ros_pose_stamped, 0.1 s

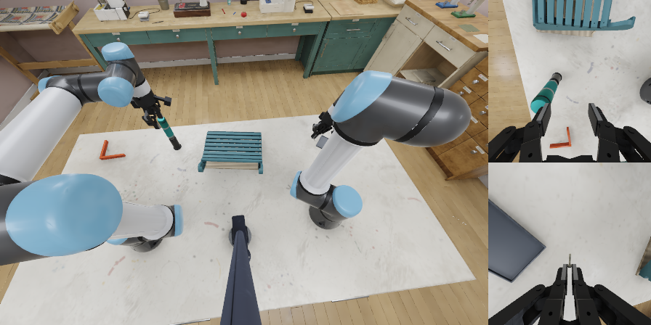R 476 -480 85, -8 31 -95, -11 94 32, 6. L 483 311 288, -1 0 -100, -100 6 1, 57. Camera -94 -7 847, 49 -6 -87, -11 -99 0
right_pose: {position: {x: 0.4764, y: -0.4801, z: 0.0852}, orientation: {x: 0.061, y: -0.984, z: -0.162, w: 0.032}}
right_gripper: {position: 0.0061}
left_pose: {position: {x: 0.4826, y: 0.3106, z: 0.2877}, orientation: {x: 0.685, y: -0.728, z: -0.004, w: 0.002}}
left_gripper: {position: 0.0569}

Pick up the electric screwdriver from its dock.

right_pose: {position: {x: 0.4796, y: -0.4323, z: 0.0963}, orientation: {x: 0.199, y: -0.945, z: -0.259, w: 0.026}}
right_gripper: {position: 0.0001}
left_pose: {position: {x: 0.5144, y: 0.3161, z: 0.2757}, orientation: {x: 0.666, y: -0.746, z: 0.000, w: -0.001}}
left_gripper: {position: 0.0610}
